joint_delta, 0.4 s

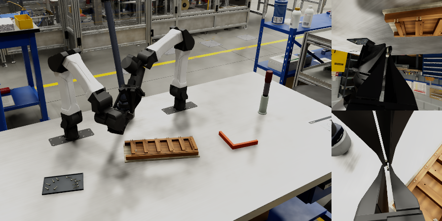R joints 21 -6 134 49 36 80, 208 -68 123, -27 77 -59, 87 45 19, 9. L joints 76 -6 115 27 111 17, 200 -55 141, 51 -53 -67, 75 66 5, 6. Camera 1417 -640 873, -75 47 -48, 52 85 2

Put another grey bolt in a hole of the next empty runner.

R426518452567548393505 L496507493501494500497
